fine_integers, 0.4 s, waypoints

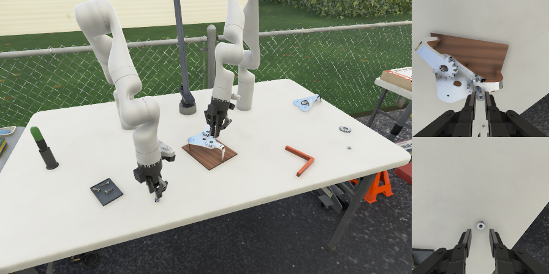R 609 -267 56, 0 0 -100, 87 50 0, 32. L 428 15 128, 12 -20 -97, 87 50 0, 15. Camera 1204 -267 679, -78 24 -58, 30 95 0
60936,-26661,5580,15685,27184,37,3206,42763,1472,12798,14665,25363,-1727,1523

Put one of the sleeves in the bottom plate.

60941,-26655,5591,15596,27225,38,3204,42750,313,11493,14557,25300,-1822,25
